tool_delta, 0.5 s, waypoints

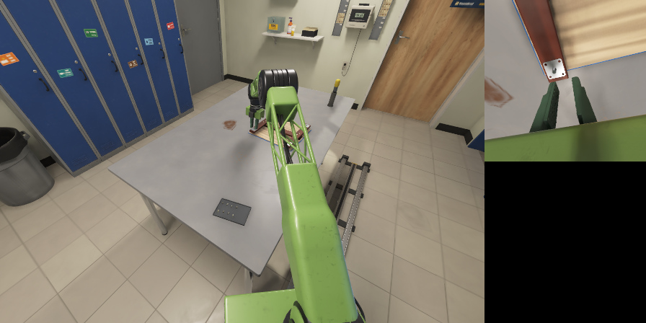R 77 692 1094, -2 100 -5, 79 -1 -61, 25. Base. Head -5 42. Camera 748, 0 67 74, 100 0 0

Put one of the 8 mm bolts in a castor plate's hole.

R326587510494463490504 B500500500 E501500
